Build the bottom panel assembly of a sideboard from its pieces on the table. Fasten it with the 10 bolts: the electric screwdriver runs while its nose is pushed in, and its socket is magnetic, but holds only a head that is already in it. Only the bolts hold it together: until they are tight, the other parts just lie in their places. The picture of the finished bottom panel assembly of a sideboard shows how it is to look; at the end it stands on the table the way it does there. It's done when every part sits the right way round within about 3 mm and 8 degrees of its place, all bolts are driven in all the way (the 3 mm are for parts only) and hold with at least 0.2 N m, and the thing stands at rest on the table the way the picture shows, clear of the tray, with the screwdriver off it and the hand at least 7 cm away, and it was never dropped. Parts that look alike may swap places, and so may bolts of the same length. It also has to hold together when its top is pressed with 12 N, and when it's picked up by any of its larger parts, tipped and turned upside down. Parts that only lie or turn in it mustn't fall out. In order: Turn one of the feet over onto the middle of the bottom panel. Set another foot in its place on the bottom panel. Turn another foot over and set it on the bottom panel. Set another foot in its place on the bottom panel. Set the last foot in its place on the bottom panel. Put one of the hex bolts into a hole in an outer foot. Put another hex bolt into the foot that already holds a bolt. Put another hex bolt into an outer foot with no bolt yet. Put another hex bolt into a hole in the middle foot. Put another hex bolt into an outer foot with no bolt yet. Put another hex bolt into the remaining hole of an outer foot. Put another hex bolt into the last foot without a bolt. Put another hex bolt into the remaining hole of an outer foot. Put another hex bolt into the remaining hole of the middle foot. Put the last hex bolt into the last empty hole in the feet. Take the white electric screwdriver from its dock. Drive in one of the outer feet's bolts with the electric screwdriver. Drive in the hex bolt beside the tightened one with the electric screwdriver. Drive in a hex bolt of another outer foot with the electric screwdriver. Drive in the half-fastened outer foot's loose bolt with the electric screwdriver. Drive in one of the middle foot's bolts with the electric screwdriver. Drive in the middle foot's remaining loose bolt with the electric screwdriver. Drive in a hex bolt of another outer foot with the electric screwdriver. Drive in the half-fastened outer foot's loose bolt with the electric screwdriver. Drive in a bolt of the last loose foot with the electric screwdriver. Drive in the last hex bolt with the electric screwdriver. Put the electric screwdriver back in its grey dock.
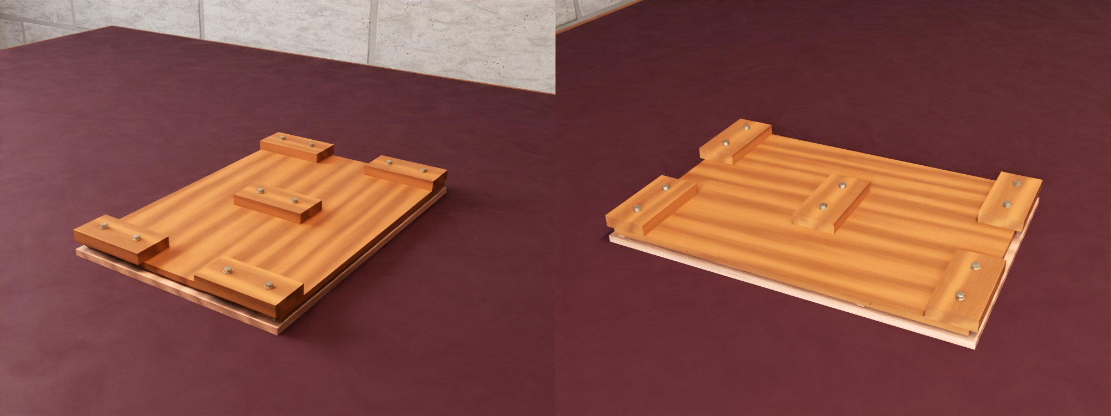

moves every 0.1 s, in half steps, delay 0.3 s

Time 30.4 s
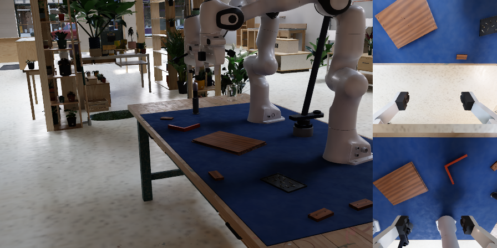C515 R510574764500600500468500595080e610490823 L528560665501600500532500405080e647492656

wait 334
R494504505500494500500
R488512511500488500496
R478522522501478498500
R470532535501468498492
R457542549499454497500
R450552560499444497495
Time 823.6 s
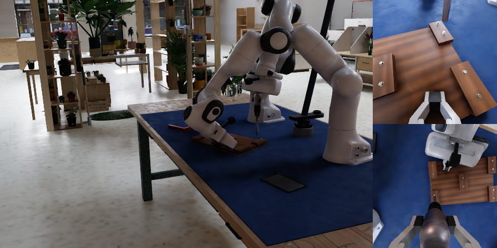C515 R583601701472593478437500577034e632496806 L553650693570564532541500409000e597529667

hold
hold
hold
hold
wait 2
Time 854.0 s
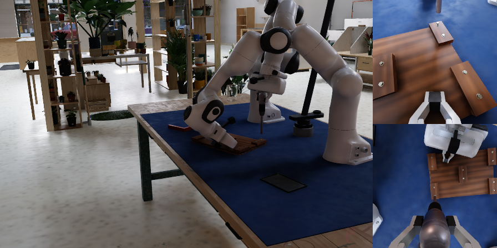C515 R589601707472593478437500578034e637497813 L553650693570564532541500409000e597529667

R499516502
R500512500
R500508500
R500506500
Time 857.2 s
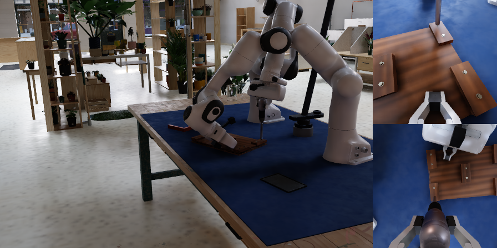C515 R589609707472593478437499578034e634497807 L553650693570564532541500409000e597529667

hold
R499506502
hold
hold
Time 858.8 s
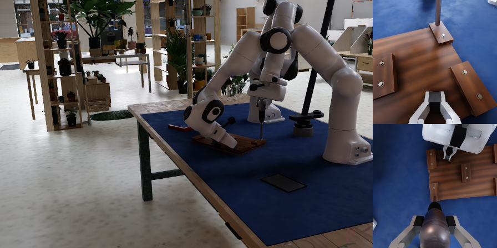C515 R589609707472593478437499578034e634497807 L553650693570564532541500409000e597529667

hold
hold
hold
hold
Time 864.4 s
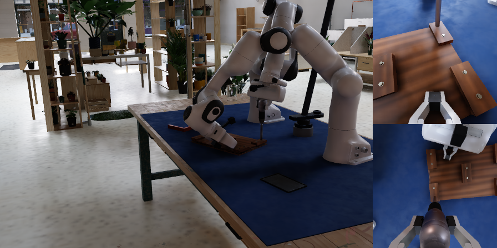C515 R589610707472593478437499578034e634497806 L553650693570564532541500409000e597529667

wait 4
R500504500
R500500500
R501494503
R501492503
R499488502
R497480497
R492480491
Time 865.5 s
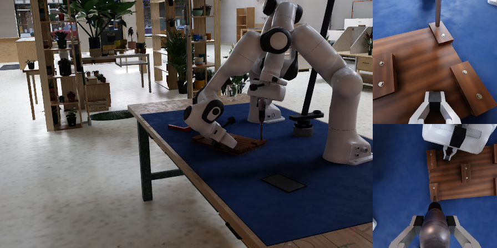C515 R589609707471593477437500578034e634497807 L553650693570564532541500409000e597529667

R484486484
R474492477
R473496473
R476502478
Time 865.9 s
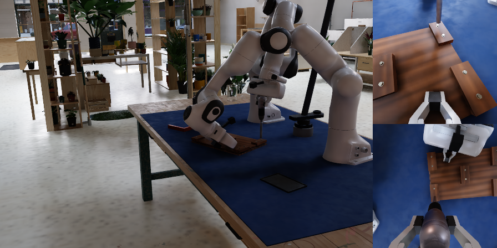C515 R588606706472593477437500578034e634497809 L553650693570564532541500409000e597529667

R484506484
R492508491
R499508496
R500510500
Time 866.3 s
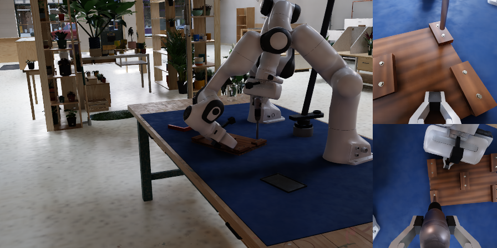C515 R583606701472593478437499578034e630496804 L553650693570564532541500409000e597529667

R499510502
R500508500
R500506500
R500504500
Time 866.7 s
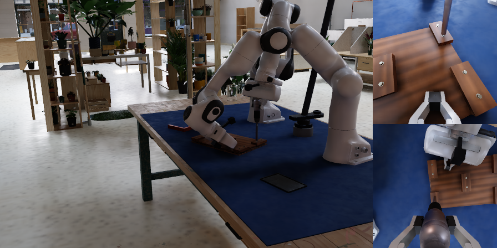C515 R582608700472593478437500578034e629497801 L553650693570564532541500409000e597529667

R500506500
R500506500
R500506500
hold
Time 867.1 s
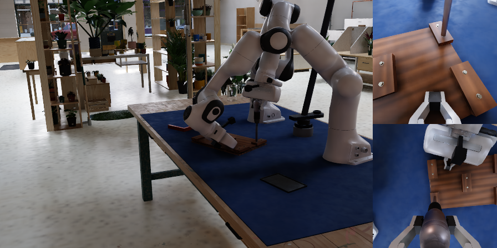C515 R582609700472593477437500578034e628497800 L553650693570564532541500409000e597529667

R502506501
R501508503
hold
R499508502
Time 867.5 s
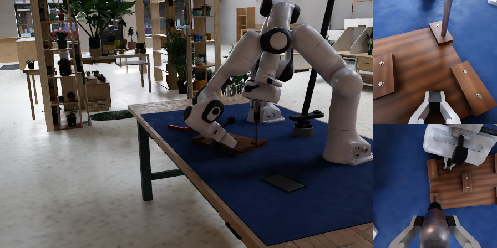C515 R582609700472593478437499578034e628497800 L553650693570564532541500409000e597529667

R500508500
hold
hold
hold
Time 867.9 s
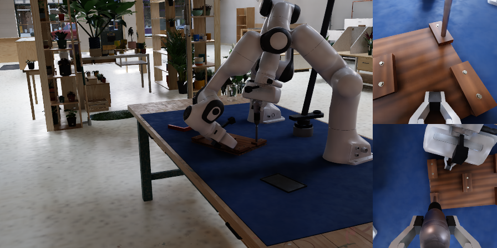C515 R582610700471593478437500578034e628497799 L553650693570564532541500409000e597529667

hold
hold
hold
hold
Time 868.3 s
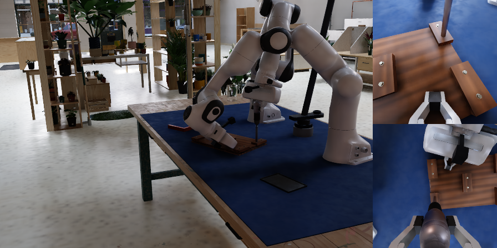C515 R582610700472593478437499578034e628497799 L553650693570564532541500409000e597529667

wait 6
R501504503
R501502503
R501498503
R499492502
R500488500
R502484501
R509480505
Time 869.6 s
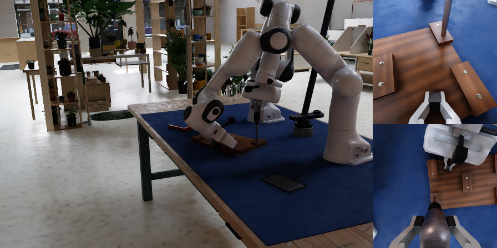C515 R582609700471593477437500578034e629497800 L553650693570564532541500409000e597529667

R515482513
R521488521
R526496525
R526502525
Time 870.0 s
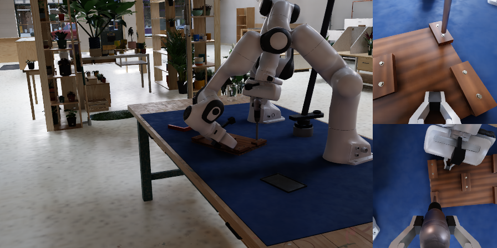C515 R583606701472593477437500578034e629496803 L553650693570564532541500409000e597529667

R519504519
R512508510
R505510504
R501510503
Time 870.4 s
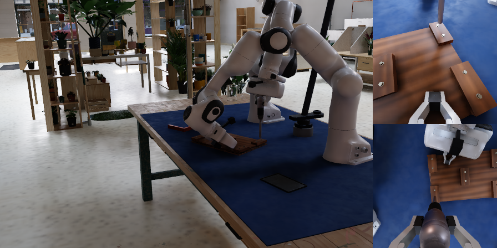C515 R588605706472593477437500578034e633496809 L553650693570564532541500409000e597529667

R500510500
R500508500
R500506500
R500506500
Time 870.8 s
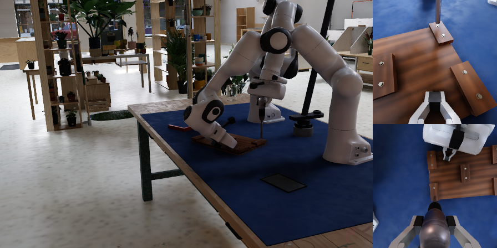C515 R589607707472593477437500578034e634497809 L553650693570564532541500409000e597529667

hold
R500502500
R500506500
R500506500
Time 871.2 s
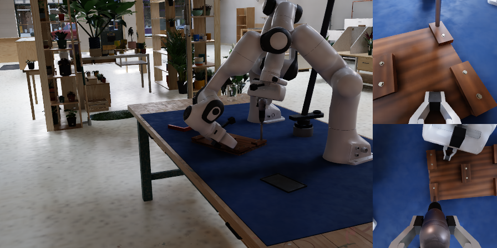C515 R589609707471593477437500578034e634497807 L553650693570564532541500409000e597529667

R500506500
R500508500
R499508502
hold
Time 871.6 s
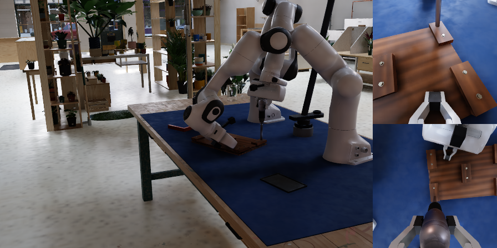C515 R589609707472593478437499578034e633497807 L553650693570564532541500409000e597529667

R499508502
hold
hold
hold
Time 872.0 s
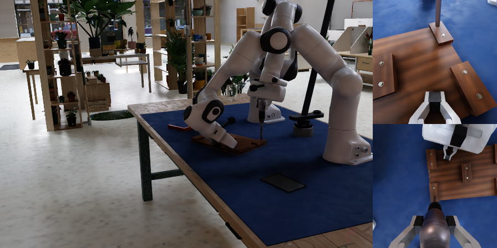C515 R589610707471593478437499578034e633497806 L553650693570564532541500409000e597529667

hold
hold
hold
hold
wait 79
